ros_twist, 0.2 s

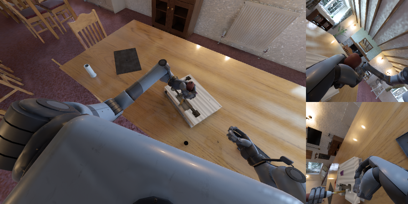R 359 -286 120, 35 94 1, 77 -29 -57, 0, tips 18 39 107, 24 50 109, 6 43 72, -13 41 64. L 400 -61 211, -91 -42 3, -42 91 -2, 0, tips 38 -58 105, 24 -36 71, 6 -35 71, -12 -31 66. Base. Head 21 62. Camera 110 23 648, 43 17 -88, 36 -93 0

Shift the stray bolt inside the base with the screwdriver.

right_twist: {linear: {x: 0.000, y: 0.000, z: 0.000}, angular: {x: 0.00, y: 0.00, z: 0.00}}
right_gripper: {position: 0.000}
right_thumb: {thumb_x: 0.000, thumb_y: 0.000, thumb_z: 0.000}
right_index: {index_x: 0.000, index_y: 0.000, index_z: 0.000}
right_middle: {middle_x: 0.000, middle_y: 0.000, middle_z: 0.000}
right_ring: {ring_x: 0.000, ring_y: 0.000, ring_z: 0.000}
left_twist: {linear: {x: 0.002, y: -0.011, z: -0.004}, angular: {x: 0.00, y: 0.00, z: 0.00}}
left_gripper: {position: 0.000}
left_thumb: {thumb_x: 0.000, thumb_y: 0.000, thumb_z: 0.000}
left_index: {index_x: 0.000, index_y: 0.000, index_z: 0.000}
left_middle: {middle_x: 0.000, middle_y: 0.000, middle_z: 0.000}
left_ring: {ring_x: 0.000, ring_y: 0.000, ring_z: 0.000}
cmd_vel: {linear: {x: 0.000, y: 0.000}, angular: {z: 0.00}}
head: {pan: 0.00, tilt: 0.00}
